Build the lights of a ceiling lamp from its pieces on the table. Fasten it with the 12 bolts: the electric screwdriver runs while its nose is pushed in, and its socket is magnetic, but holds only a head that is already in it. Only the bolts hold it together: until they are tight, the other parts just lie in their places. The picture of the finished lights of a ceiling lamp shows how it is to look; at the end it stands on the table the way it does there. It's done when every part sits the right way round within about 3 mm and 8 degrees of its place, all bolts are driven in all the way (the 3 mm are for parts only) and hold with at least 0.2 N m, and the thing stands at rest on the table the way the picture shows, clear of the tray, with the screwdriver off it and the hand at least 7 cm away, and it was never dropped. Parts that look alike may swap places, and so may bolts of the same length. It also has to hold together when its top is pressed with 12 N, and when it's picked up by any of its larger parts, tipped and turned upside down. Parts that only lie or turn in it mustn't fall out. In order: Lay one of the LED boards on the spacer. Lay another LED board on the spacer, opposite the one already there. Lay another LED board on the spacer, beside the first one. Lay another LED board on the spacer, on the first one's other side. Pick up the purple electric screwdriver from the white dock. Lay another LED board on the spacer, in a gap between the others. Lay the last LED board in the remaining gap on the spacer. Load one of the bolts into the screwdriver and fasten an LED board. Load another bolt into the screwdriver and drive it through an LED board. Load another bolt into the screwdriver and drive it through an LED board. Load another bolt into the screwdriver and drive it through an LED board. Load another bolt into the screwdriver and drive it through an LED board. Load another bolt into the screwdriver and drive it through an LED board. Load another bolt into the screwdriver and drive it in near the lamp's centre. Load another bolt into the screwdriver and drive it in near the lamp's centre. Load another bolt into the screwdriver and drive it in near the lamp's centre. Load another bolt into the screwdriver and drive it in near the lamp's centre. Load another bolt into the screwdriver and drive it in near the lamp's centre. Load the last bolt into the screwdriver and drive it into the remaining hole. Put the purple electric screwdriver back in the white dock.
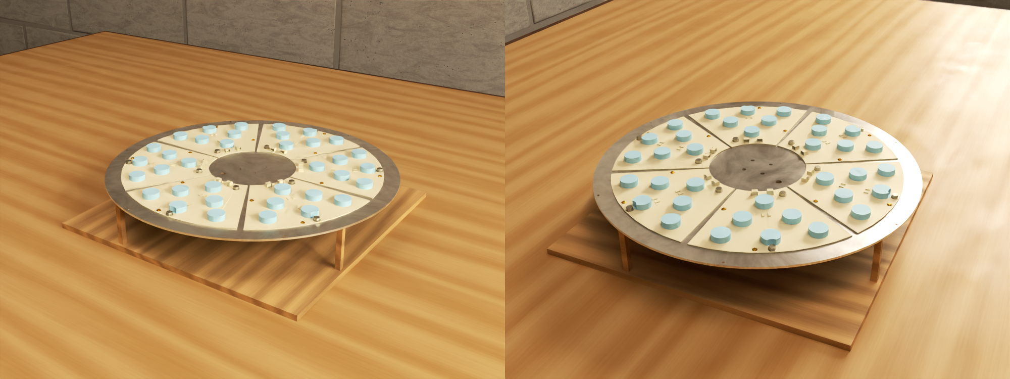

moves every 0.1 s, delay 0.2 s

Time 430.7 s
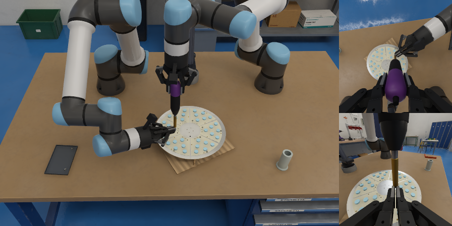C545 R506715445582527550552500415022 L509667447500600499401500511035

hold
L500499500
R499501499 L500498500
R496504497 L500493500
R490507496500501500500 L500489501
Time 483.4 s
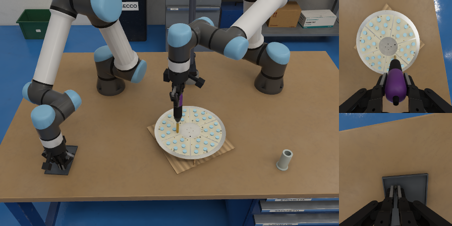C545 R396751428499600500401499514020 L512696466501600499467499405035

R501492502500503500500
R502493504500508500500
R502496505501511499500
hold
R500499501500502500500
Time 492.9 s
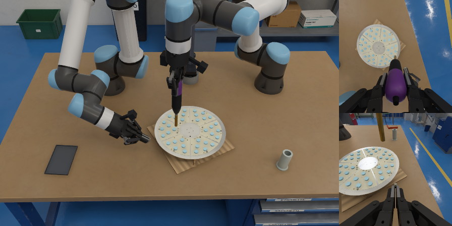C545 R486720439585553504506498400002 L510663445500600499464499407035

R538490509505472485500
R530492509506476487500
R520495507506484490500
R511498504504490494500
R505500502
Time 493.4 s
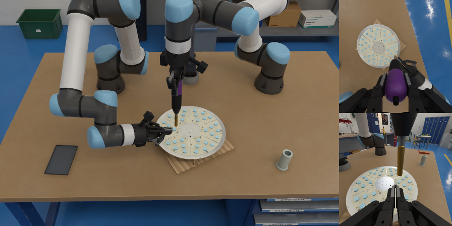C545 R505715444584530546548499412002 L510663445500600499464499407035

hold
hold
hold
hold
hold
hold
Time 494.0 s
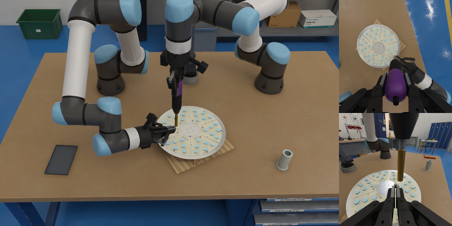C545 R506715445582527550552499414002 L510663445500600499464499407035

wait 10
L499499502
L498501504
L497502504
L498503504
L499504503
R500499500 L499503502
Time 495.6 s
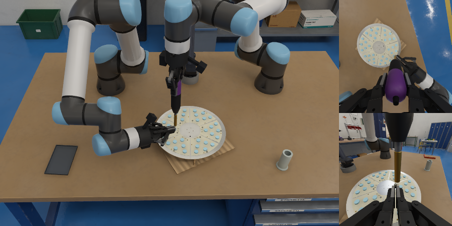C545 R506715445582527550552499414002 L509665447500600499464499407035

L500502500
L500501500
hold
L499501500
L498500499
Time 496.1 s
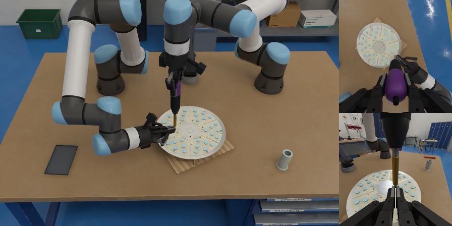C545 R506715445582527550552499414002 L509666447500600499464499407035

L498500499
L499500499500504501500
L500500500500512501500
L500499500500522501500
L500499501500531500500
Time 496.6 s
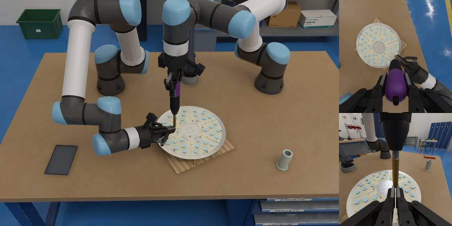C545 R506715445583527550552499414002 L508667447500600499457499410035

L499500500500537500500
L499500500500539500500
L499500500500538500500
L500499501500538500500
L500499501500538500500
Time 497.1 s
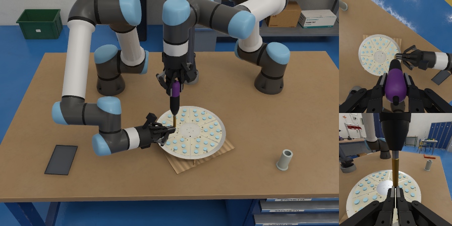C545 R506715445582527550552499414002 L508667447500600499410500457035

L500499501500538500500
L499500500500529500500
L500500500500514500500
hold
hold
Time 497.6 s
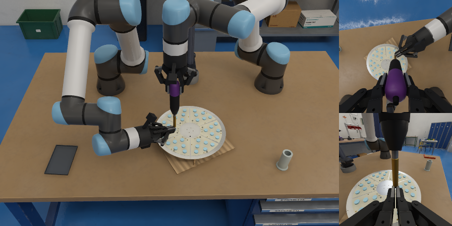C545 R506715445582527550552499414002 L508667447500600499401501512035

hold
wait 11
R500500500500500500514
R500500500500500500508
hold
R498502498 L499494500
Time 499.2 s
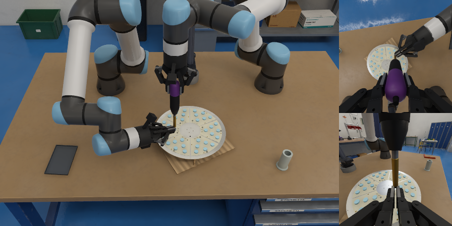C545 R506715445582527549552499414019 L508667447500600499401500512035

R494505496 L500490500
R492503496 L503493502
R493499496 L507500504
R495491496 L512513507500500501500
R495482497 L518526510
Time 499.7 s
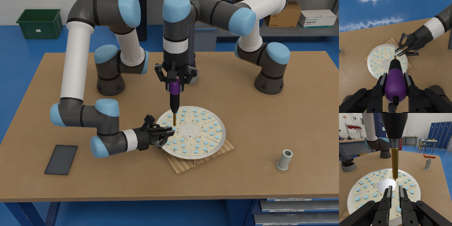C545 R504716443583527549552499414014 L509665448500600499401500512035

R496481498 L522536513
R498488499 L523540514501500500500
R499495500 L520539512
L515534509
L509524505500500500500
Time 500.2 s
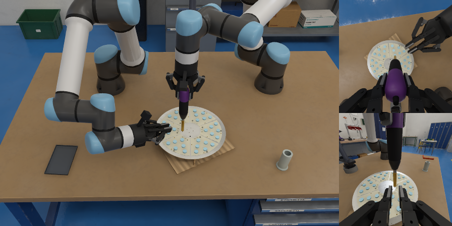C545 R502709442582528549552499414014 L519683454499600500401499512035

L504515502
L500506501
hold
L500499500
hold
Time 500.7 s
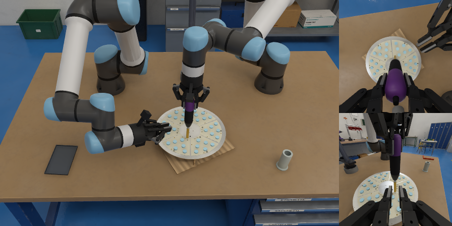C545 R502708442582527550552499414014 L523693456499600500401499512035

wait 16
L500500501
L501502501
L501503500
L501503500
L501503500
L500502500
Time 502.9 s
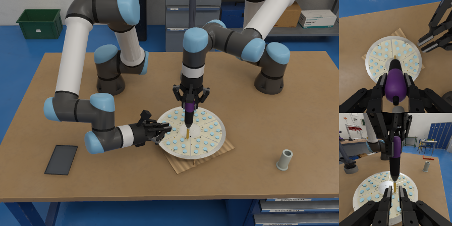C545 R502708442582527550552499414014 L523694456499600500401499512035

L500502500
L500502500
hold
hold
hold
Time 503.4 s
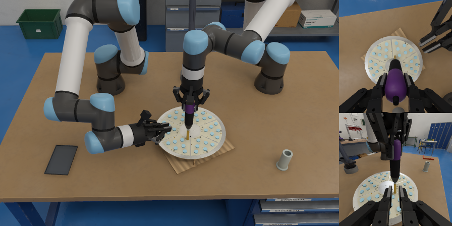C545 R502708442582527550552499414014 L523696456499600500401499512035

hold
hold
L500501500
L500503500
L500506500
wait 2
L500504501
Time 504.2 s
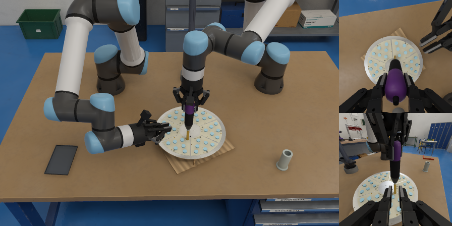C545 R502708442582527550552499414014 L523697456499600500401499512035

L500505501
hold
L500505500
hold
L500505500
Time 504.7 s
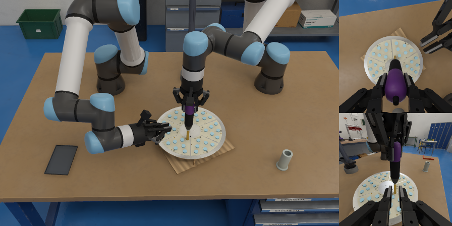C545 R502708442582527550552499414014 L523697456499600500401499512035

hold
L500505500
hold
hold
L500505501
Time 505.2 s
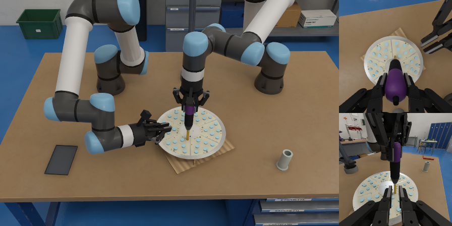C545 R502708442582527550552499414014 L523697456499600500401499512035

hold
L500505500
L500505500
hold
hold
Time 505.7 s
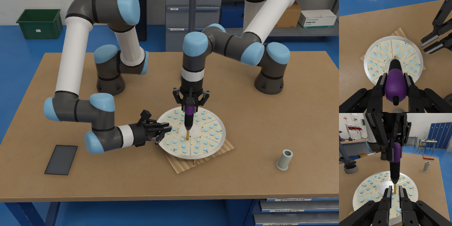C545 R502708442582527550552499414014 L523698456499600500401499512035

L500506500
hold
hold
hold
hold
